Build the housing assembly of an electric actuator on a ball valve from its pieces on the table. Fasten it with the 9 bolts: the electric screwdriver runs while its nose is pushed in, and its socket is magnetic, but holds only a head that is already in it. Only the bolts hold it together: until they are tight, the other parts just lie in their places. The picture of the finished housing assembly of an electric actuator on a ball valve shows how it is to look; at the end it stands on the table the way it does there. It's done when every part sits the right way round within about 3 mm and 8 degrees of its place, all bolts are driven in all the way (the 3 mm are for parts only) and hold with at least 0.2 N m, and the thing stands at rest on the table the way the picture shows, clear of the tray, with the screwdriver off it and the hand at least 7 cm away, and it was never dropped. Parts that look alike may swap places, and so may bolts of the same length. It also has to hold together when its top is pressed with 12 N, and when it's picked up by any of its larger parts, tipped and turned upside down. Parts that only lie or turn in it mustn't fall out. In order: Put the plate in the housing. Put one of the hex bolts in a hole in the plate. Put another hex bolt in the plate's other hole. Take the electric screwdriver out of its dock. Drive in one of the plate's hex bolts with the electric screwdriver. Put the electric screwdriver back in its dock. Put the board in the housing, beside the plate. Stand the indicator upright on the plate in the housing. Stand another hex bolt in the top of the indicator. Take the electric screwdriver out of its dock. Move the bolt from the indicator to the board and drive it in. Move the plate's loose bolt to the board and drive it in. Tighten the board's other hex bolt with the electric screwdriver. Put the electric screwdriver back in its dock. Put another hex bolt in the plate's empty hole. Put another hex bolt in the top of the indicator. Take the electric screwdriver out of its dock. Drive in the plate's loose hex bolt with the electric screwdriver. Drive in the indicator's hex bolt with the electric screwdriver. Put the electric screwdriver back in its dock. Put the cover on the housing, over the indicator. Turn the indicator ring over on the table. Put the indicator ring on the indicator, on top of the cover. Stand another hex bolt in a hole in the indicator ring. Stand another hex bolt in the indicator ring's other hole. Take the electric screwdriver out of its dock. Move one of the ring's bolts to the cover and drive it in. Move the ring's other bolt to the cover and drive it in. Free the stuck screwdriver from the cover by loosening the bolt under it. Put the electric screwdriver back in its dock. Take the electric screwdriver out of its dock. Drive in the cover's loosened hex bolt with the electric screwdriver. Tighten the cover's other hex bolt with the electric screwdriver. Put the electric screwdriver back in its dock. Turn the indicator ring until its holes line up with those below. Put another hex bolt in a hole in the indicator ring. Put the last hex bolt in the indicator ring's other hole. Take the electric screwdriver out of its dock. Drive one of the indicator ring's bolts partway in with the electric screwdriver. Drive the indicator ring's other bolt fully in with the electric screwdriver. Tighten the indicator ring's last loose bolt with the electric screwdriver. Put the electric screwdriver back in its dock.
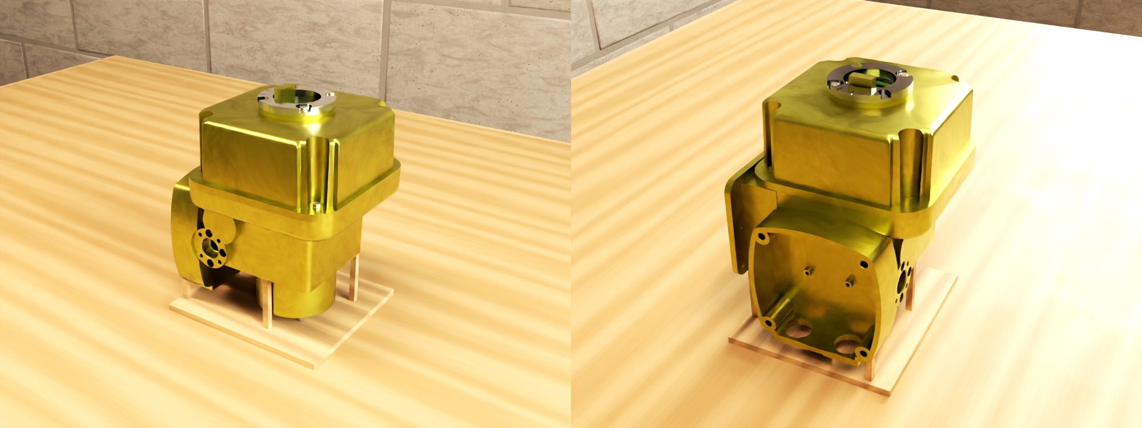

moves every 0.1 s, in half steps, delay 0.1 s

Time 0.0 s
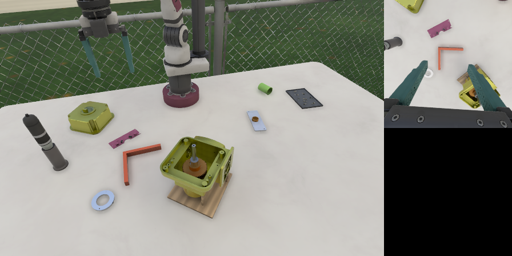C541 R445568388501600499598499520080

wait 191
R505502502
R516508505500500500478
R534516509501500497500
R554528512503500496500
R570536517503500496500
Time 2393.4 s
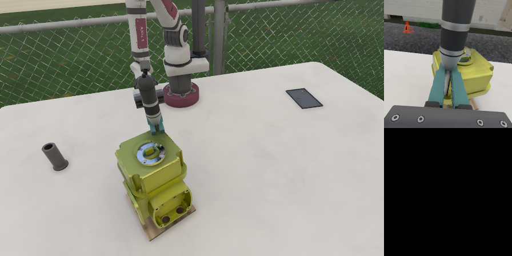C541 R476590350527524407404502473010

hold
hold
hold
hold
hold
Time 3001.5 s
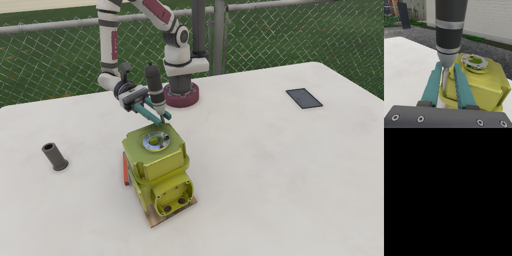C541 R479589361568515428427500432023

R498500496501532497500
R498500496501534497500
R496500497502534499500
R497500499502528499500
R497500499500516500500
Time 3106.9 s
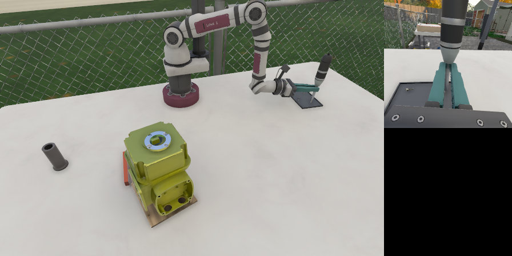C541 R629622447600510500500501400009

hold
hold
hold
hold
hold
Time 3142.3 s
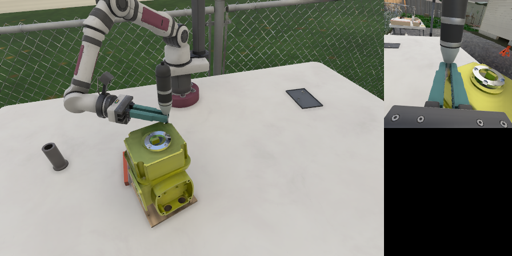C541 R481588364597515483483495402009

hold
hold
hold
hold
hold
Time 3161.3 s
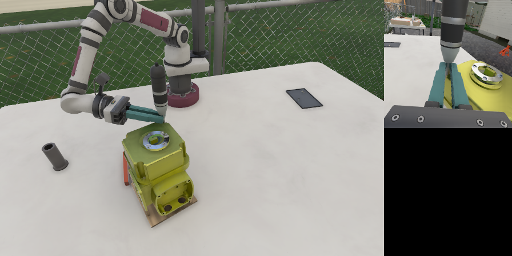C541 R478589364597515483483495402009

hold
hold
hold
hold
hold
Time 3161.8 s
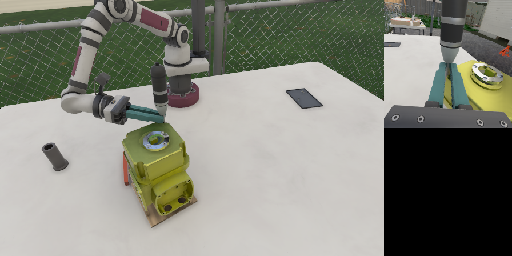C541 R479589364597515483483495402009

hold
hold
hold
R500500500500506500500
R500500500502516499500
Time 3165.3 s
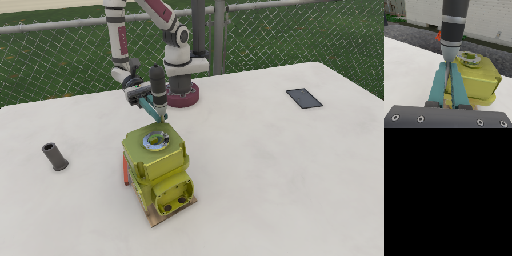C541 R478589363554515417416497445009

R500500500498514501500
hold
hold
hold
hold
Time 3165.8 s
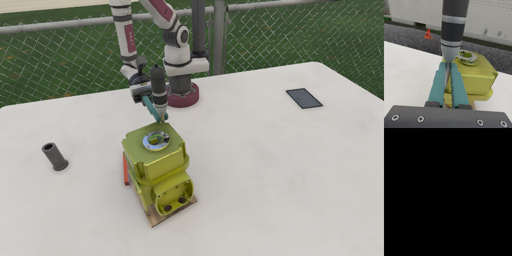C541 R478590364547515413412496452010

hold
hold
hold
hold
hold
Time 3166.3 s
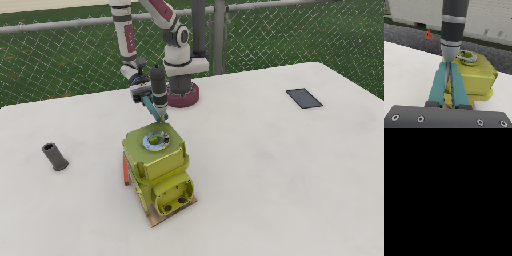C541 R478590364547515413413496452009

hold
hold
hold
hold
hold
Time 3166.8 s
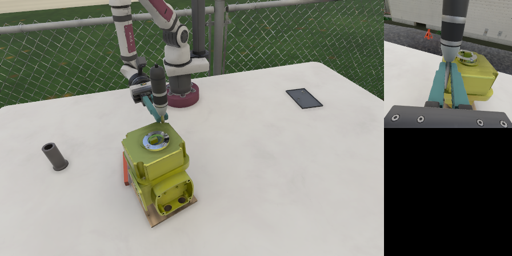C541 R478590364547515413412496452009

hold
hold
hold
hold
hold
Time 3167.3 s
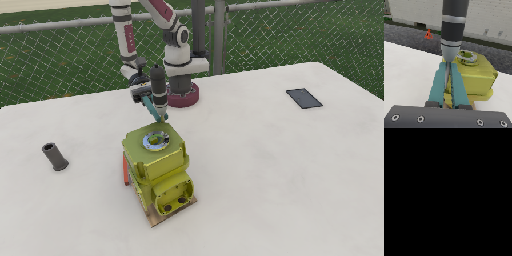C541 R478590364547515413412496452009

hold
hold
hold
hold
hold
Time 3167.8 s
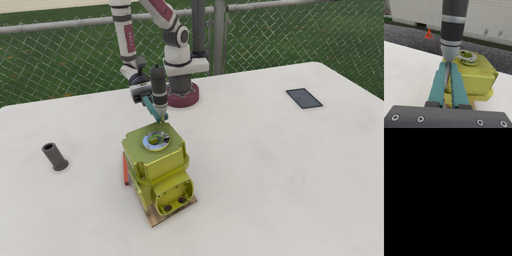C541 R478590364547515413412496452009

hold
hold
R499498498
hold
hold
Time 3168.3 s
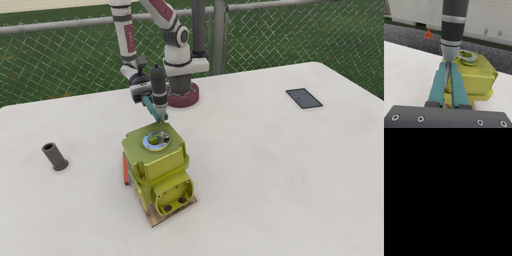C541 R478590363547516413412496452009

hold
hold
hold
hold
hold
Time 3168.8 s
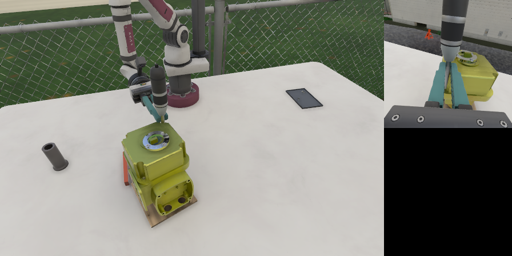C541 R478589363547515413412496452009

hold
hold
hold
hold
hold
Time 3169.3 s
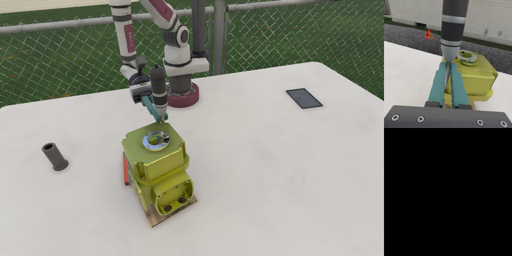C541 R478589363547515413412496452009

hold
hold
hold
hold
hold
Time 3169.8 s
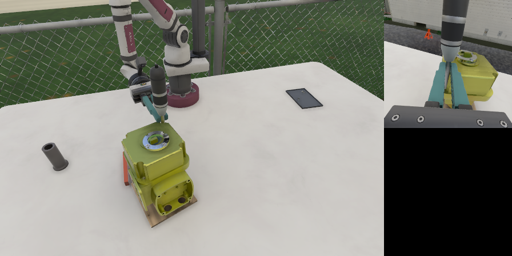C541 R478589363547515413412496452009

hold
hold
hold
hold
hold
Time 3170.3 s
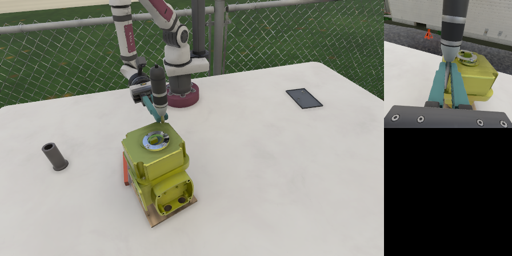C541 R478589363547515413412496452009

hold
hold
hold
hold
hold
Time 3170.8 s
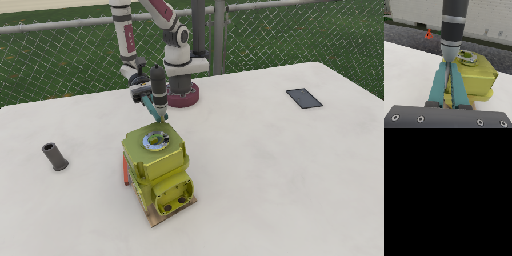C541 R477589363547515413412496452009

hold
hold
hold
hold
hold
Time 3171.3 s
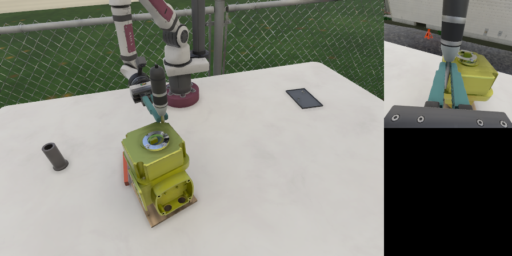C541 R478589363547515413412496452009

hold
hold
hold
hold
hold
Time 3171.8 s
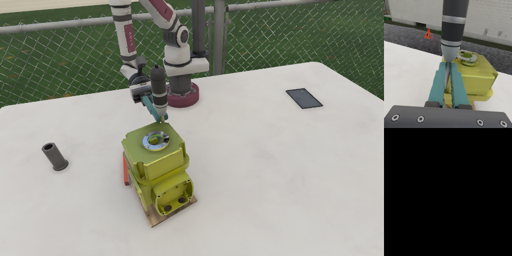C541 R477589363547515413412496452009

hold
hold
hold
hold
hold
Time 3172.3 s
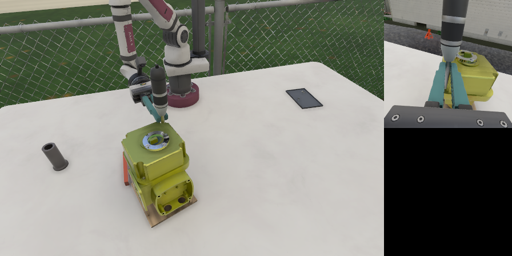C541 R477589363547515413412496452009

hold
hold
hold
hold
hold
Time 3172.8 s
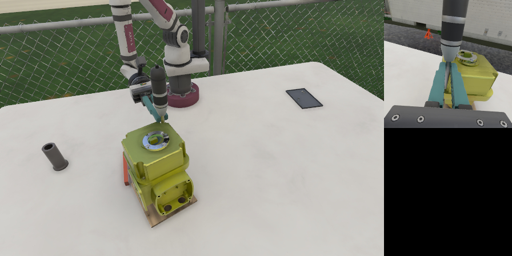C541 R477589363547515413413496452009

hold
hold
hold
hold
hold
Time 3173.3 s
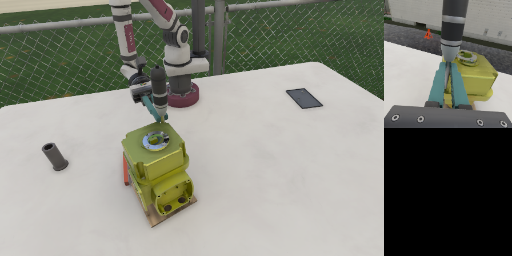C541 R477589363547515413412496452009

hold
hold
hold
hold
hold
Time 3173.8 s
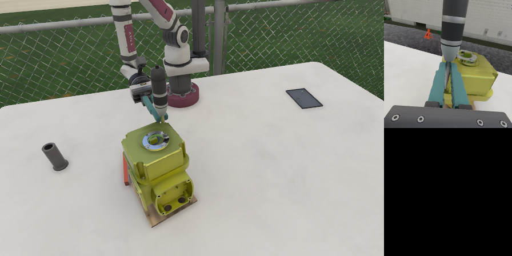C541 R478589363547515413413496452009

hold
hold
hold
hold
hold
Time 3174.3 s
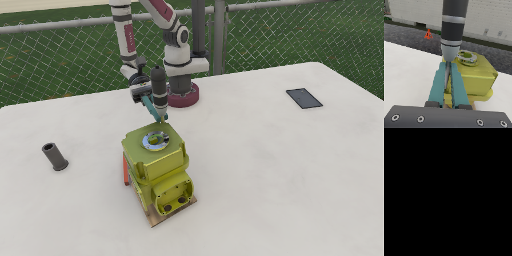C541 R477589363547515413412496452009

hold
hold
hold
hold
hold
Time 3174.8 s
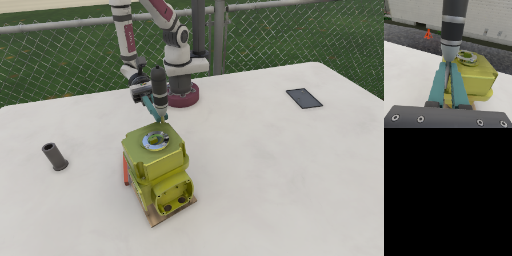C541 R477589363547516413412496452009

hold
hold
hold
hold
hold
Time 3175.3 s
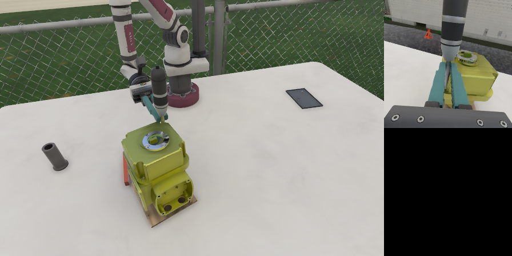C541 R477589363547516413412496452009

hold
hold
R500498500
hold
R500496500
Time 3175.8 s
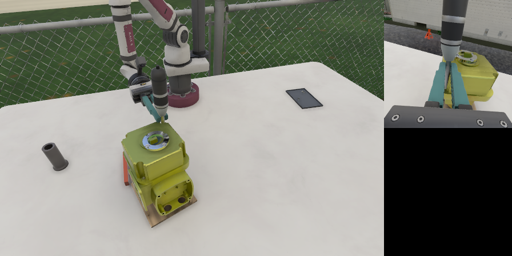C541 R477589364547515413412496452009

hold
R500496500
R500496500
R500496500499502498500
hold
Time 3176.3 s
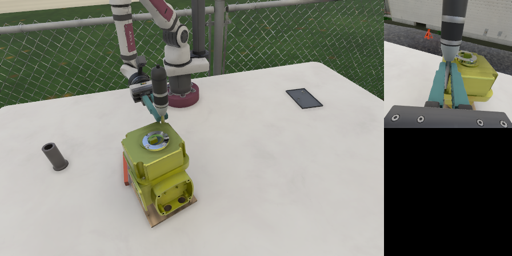C541 R477589363547515413412496452009

hold
hold
hold
hold
hold
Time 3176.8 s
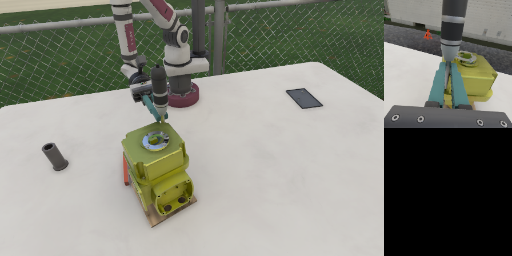C541 R478589363546515413412496453009

hold
hold
hold
hold
hold
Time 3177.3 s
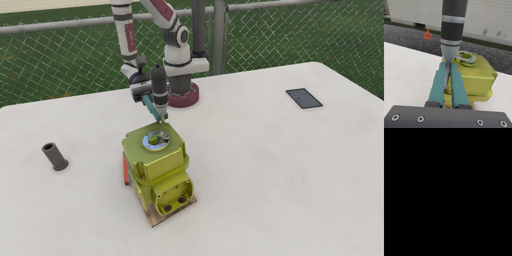C541 R478589363546515413412496453009

hold
hold
hold
hold
hold
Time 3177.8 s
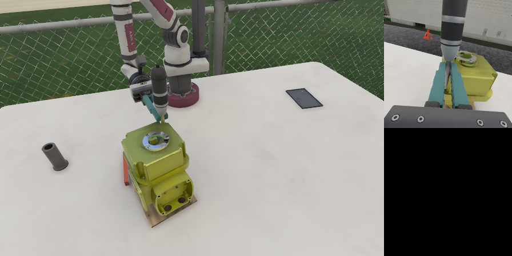C541 R478589363546515413412496453009

hold
hold
hold
hold
hold
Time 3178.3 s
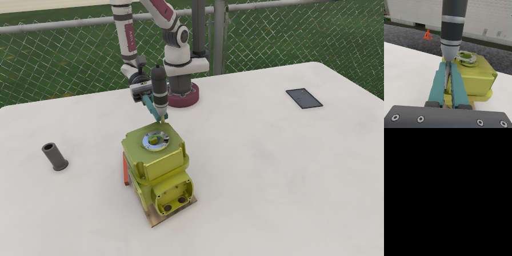C541 R478589363546515413412496453009

hold
hold
hold
hold
hold
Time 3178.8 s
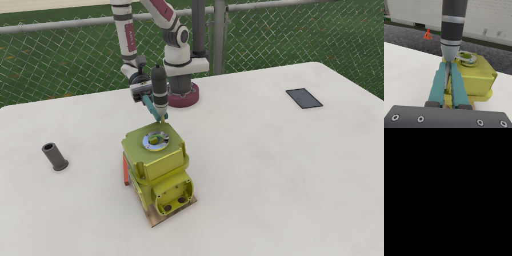C541 R478589363546515413412496453009

hold
hold
hold
hold
hold
